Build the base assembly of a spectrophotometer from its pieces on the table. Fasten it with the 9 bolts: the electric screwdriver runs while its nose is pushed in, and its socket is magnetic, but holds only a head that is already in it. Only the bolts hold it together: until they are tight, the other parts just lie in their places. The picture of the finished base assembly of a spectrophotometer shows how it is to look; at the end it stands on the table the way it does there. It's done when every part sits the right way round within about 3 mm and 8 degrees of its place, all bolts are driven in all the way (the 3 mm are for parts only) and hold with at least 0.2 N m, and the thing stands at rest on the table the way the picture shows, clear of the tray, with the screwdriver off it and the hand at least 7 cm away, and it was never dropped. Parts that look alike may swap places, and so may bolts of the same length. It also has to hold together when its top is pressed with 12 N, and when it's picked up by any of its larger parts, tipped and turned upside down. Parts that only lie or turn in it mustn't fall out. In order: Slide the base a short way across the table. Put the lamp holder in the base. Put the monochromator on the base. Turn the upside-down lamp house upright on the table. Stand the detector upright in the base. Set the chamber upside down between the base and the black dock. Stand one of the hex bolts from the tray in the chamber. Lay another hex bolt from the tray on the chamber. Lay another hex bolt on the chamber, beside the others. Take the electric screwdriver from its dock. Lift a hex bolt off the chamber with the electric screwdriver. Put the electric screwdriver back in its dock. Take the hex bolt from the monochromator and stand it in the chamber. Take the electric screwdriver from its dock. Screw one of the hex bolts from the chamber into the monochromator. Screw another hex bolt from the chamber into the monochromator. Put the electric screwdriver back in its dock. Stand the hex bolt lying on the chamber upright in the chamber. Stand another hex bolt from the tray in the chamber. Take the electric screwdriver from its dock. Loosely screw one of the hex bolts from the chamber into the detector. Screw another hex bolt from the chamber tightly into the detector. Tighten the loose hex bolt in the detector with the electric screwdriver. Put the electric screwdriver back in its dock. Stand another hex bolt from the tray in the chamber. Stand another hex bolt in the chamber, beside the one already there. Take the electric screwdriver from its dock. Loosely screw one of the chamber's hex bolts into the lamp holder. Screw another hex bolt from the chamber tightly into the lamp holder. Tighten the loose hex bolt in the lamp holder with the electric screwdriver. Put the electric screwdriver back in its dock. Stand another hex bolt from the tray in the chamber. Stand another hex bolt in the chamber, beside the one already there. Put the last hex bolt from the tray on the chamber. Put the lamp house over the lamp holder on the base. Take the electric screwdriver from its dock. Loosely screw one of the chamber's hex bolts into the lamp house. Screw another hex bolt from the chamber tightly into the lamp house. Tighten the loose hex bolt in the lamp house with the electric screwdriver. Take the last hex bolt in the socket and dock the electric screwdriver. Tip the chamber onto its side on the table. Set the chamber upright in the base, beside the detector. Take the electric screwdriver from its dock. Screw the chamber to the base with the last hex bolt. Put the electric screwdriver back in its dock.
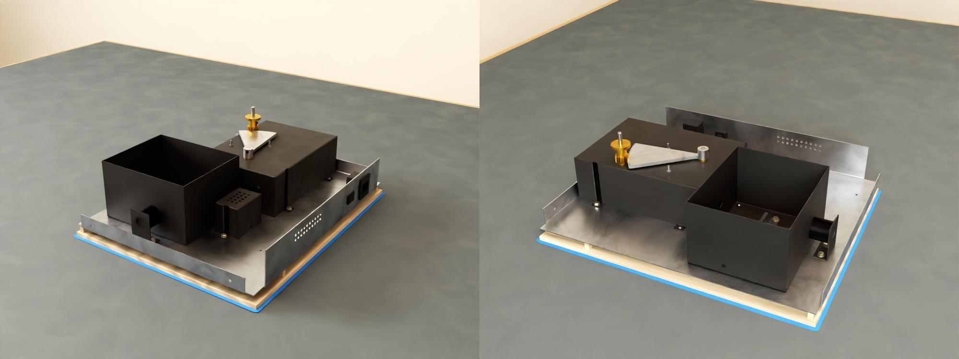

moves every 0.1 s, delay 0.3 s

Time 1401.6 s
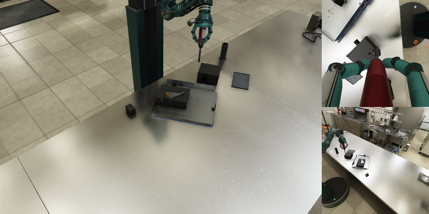C544 R556675561499600497502503600028t500479651i521512652m480511651e514655614

Rt498522488i469491482m528475477
Rt498522488i469491483m529474477
Rt498522488i469491483m529474477
Rt498522488i469491482m528475477
Rt498522488i469491482m528475477
Rt498522488i469491482m528475477
Rt498522488i469491483m529474477
Rt498522488i469491483m529474477
Rt498522488i469491482m528475477
Rt498522488i469491482m528475477
Rt498522488i469491482m528475477
Rt498522488i469491483m529474477
Rt498522488i469491483m529474477
Rt498522488i469491482m528475477
Rt498522488i469491482m528475477
Rt498522488i469491482m528475477
Rt498522488i469491483m529474477
Rt498522488i469491483m529474477
Rt498522488i469491482m528475477
Rt498522488i469491482m528475477
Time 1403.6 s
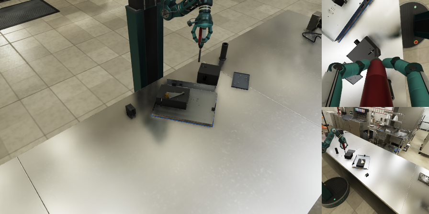C544 R556675561499600497502503600028t500479651i521512652m480511651e514655614

Rt498522488i469491482m528475477
Rt498522488i469491483m529474477
Rt498522488i469491483m529474477
Rt498522488i469491482m528475477
Rt498522488i469491482m528475477
Rt498522488i469491482m528475477
Rt498522488i469491483m529474477
Rt498522488i469491483m529474477
Rt498522488i469491482m528475477
Rt498522488i469491482m528475477
Rt498522488i469491482m528475477
Rt498522488i469491483m529474477
Rt498522488i469491483m529474477
Rt498522488i469491482m528475477
Rt498522488i469491482m528475477
Rt498522488i469491482m528475477
Rt498522488i469491483m529474477
Rt498522488i469491483m529474477
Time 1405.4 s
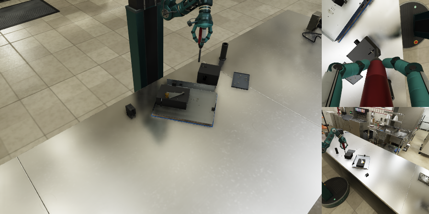C544 R556675561499600497502503600028t500479651i521512652m480511651e514655614

Rt498522488i469491482m528475477
Rt498522488i469491482m528475477
Rt498522488i469491482m528475477
Rt498522488i469491482m529474477
Rt498522488i469491482m529474477
Rt498522488i469491482m528475477
Rt498522488i469491482m528475477
Rt498522488i469491482m528475477
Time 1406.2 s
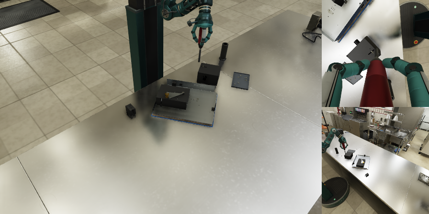C544 R556675561499600497502503600028t500479651i521512652m480511651e514655614

Rt498522488i469491483m529474477
Rt498522488i469491483m529474477
Rt498522488i469491482m528475477
Rt498522488i469491482m528475477
Rt498522488i469491482m528475477
Rt498522488i469491482m529474477
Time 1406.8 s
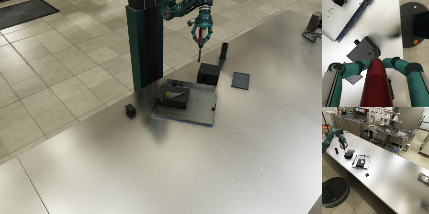C544 R556675561499600497502503600028t500479651i521512652m480511651e514655614

Rt498522488i469491482m529474477
Rt498522488i469491482m528475477
Rt498522488i469491482m528475477
R498498498t498522488i469491482m528475477
R492497490500501500500t498522488i469491482m529474477
R485496480500503500500t498522488i469491482m529474476
R478496470500504500500t498522488i469491482m529475477
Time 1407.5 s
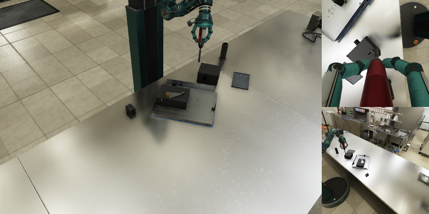C544 R556675561499600497502503600028t500479651i521512652m480511651e514655614

R473495463500504500500t498522488i469491482m528475477
R470494460500504500500t498522488i469492482m528475477
R470493458500505500500t498522488i469492482m529474477
R470493458500505500500t498522488i469492482m529474476
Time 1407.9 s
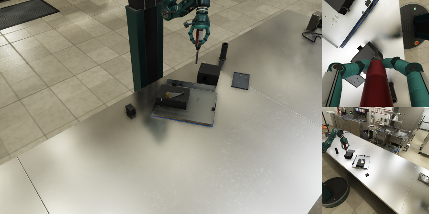C544 R548674551499600497507503600028t500479651i521512652m480511651e515655610

R470493458499505501500t498522488i469492482m529474476
R470493458499505501500t498522488i469492482m529475477
R470493458500505500500t498522488i469492482m529475477
R470493457500505500500t498522488i469492483m529475477
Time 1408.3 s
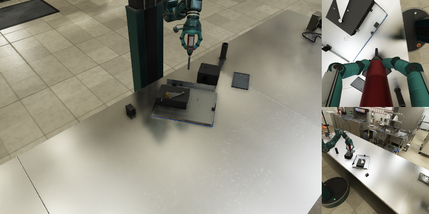C544 R535672533499600498514502599028t500480651i521512652m480511651e516653599

R470493457500505501500t498522488i469492482m529474476
R469493457499505501500t498522488i469492482m529474476
R469493458499505500500t498522488i469492482m529474476
R470493459499505500500t498522488i469492482m529475476
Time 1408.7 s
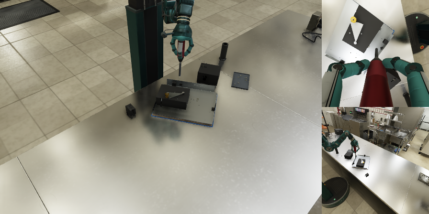C544 R521669515499600499521501598028t500480651i521512652m480511651e514648584

R470494459500505500500t498522488i469492483m529475477
R471499459500505500500t498522488i469492482m529475476
R475508465499504500500t498522488i469492482m529474476
R486525481t498522488i469492482m529474476
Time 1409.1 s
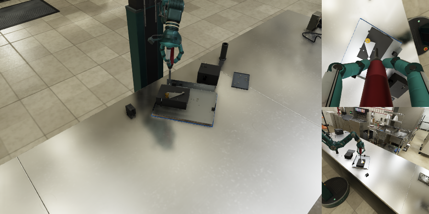C544 R507667497499600499529501596028t500480651i521512651m480511651e510641570

R496536496499501501500t498522488i469492482m529474476
R502534504t498522488i469492483m529475477
R503524505t498522488i469492482m529475476
R503517504t498522488i469492482m529474476
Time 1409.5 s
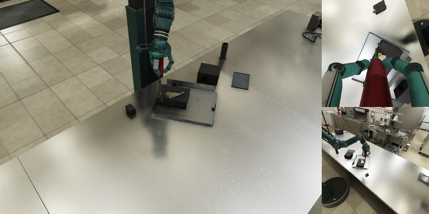C544 R498674485499600500533500594028t500480651i521512651m480511651e506638566

R502513503t498522488i469492482m529474476
R501512503t498522488i469492482m529475476
R501511503t498522488i469492482m529475476
Rt498522488i469492482m529475476
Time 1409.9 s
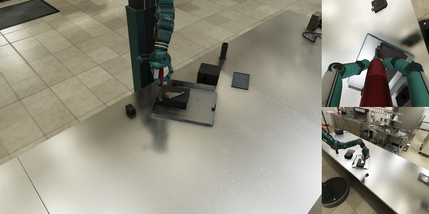C544 R499685487498600499533501594028t500480651i521512651m480511651e507640569

Rt498522488i469492482m529474476
R500498501t498522488i469492482m529474476
Rt498522488i469492482m529475476
Rt498522488i469492483m529475477
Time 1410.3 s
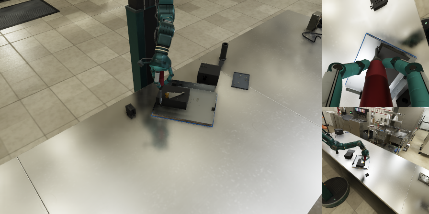C544 R499689488498600499533501594028t500480651i521512651m480511651e507641570

Rt498522488i469492482m529475476
Rt498522488i469492482m529474476
Rt498522488i469492482m529474476
Rt498522488i469492482m529475476
Rt498522488i469492482m529475476
Rt498522488i469492482m529475476
Rt498522488i469492482m529475476
Rt498522488i469492482m529475476
Rt498522488i469492482m529475476
Rt498522488i469492482m529475476
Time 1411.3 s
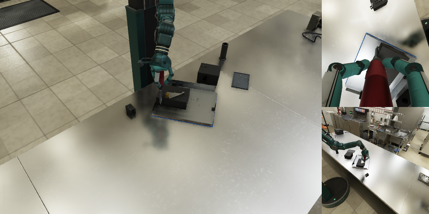C544 R499689488498600499533501594028t500480651i521512651m480511651e507641570

Rt498522488i469492482m529475476
Rt498522488i469492482m529475476
Rt498522488i469492482m529475476
Rt498522488i469492482m529475476
Rt498522488i469492482m529475476
Rt498522488i469492482m529475476
Rt498522488i469492482m529475476
Rt498522488i469492482m529475476
Rt498522488i469492482m529475476
Rt498522488i469492482m529475476
Rt498522488i469492482m529475476
Rt498522488i469492482m529475476
Rt498522488i469492482m529475476
Rt498522488i469492482m529475476
Rt498522488i469492482m529475476
Rt498522488i468492482m529475476
Rt498522488i468492482m529475476
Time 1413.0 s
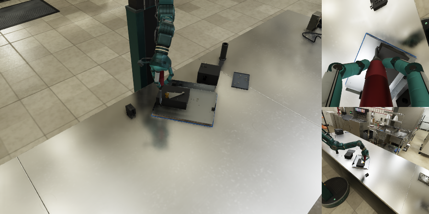C544 R499689488498600499533501594028t500480651i521512651m480511651e507641570

Rt498522488i469492482m529475476
Rt498522488i469492482m529475476
Rt498522488i468492482m529475476
Rt498522488i468492482m529475476
Rt498522488i468492482m529475476
Rt498522488i468492482m529475476
Rt498522488i468492482m529475476
Rt498522488i468492482m529475476
Rt498522488i468492482m529475476
